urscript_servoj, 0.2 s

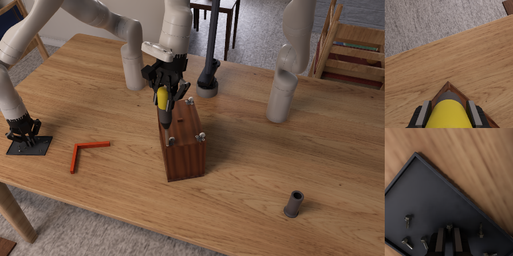R joints -14 49 19 90 -20 45 -79, 539 -550 28, 0 0 -100, -86 51 0, 8. L joints 15 25 -36 70 23 74 150, 520 19 375, 28 -11 -95, -34 -94 1, 37. Camera 1150 309 967, -67 -22 -71, -32 95 1
servoj([-0.2360, 0.8530, 0.3320, 1.5652, -0.3569, 0.7808, -1.3858]) # right
rq_move(232) # right
servoj([0.2606, 0.4291, -0.6290, 1.2258, 0.3999, 1.2873, 2.6128]) # left
rq_move(145) # left

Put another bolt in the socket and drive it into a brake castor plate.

servoj([-0.2343, 0.8581, 0.3303, 1.5666, -0.3593, 0.7739, -1.3868]) # right
rq_move(247) # right
servoj([0.2619, 0.4324, -0.6278, 1.2295, 0.4020, 1.2860, 2.6117]) # left
rq_move(179) # left
